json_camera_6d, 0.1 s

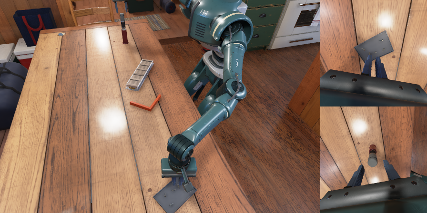R -280 -701 1547, 1 73 69, 96 -19 18, 56. L 61 268 755, 1 72 70, -100 2 -1, 11. Base. Camera 822, 0 -72 -69
{"right": {"position": [-0.280, -0.701, 1.547], "rotation": [-0.267, -0.661, 0.702, 0.964, -0.193, 0.184], "gripper": 0.056}, "left": {"position": [0.061, 0.268, 0.755], "rotation": [0.019, 0.696, -0.718, -1.000, 0.020, -0.007], "gripper": 0.011}, "base": [0.000, 0.000, 0.000]}

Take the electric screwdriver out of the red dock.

{"right": {"position": [-0.282, -0.678, 1.572], "rotation": [-0.270, -0.667, 0.694, 0.963, -0.195, 0.187], "gripper": 0.056}, "left": {"position": [0.061, 0.268, 0.756], "rotation": [0.019, 0.696, -0.718, -1.000, 0.020, -0.007], "gripper": 0.011}, "base": [0.000, 0.000, 0.000]}
